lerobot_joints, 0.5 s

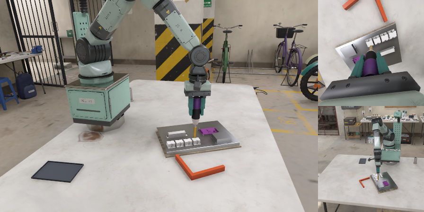R joints 27 44 23 104 -27 38 -94, 475 -115 918, -1 0 -100, -96 -27 1, 33. Camera 550 -932 1271, -25 89 -37, 97 26 -2
{"j1.pos": 27.3, "j2.pos": 44.2, "j3.pos": 23.3, "j4.pos": 104.1, "j5.pos": -26.5, "j6.pos": 37.6, "j7.pos": -94.0, "grip.pos": 35}

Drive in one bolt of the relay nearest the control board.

{"j1.pos": 27.6, "j2.pos": 42.0, "j3.pos": 24.3, "j4.pos": 104.9, "j5.pos": -25.7, "j6.pos": 38.4, "j7.pos": -94.0, "grip.pos": 1}
